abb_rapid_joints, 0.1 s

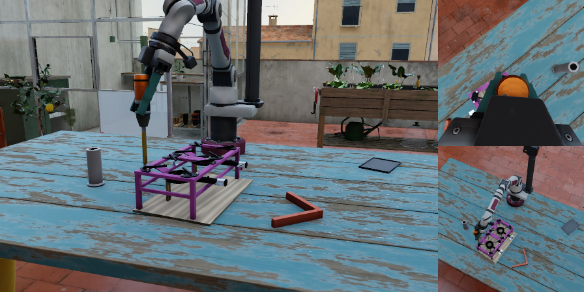R joints -2 42 60 -41 72 33, 577 -55 244, 31 -30 -90, -69 -72 0, 34. Camera 1343 339 364, -94 -25 -24, -26 97 1
MoveAbsJ [-2.1,42.0,60.4,-40.9,71.8,33.4], vmax, fine, tool0;
g_MoveTo 34.4;

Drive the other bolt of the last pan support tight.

MoveAbsJ [-2.2,42.1,60.3,-41.2,72.0,33.3], vmax, fine, tool0;
g_MoveTo 0.1;
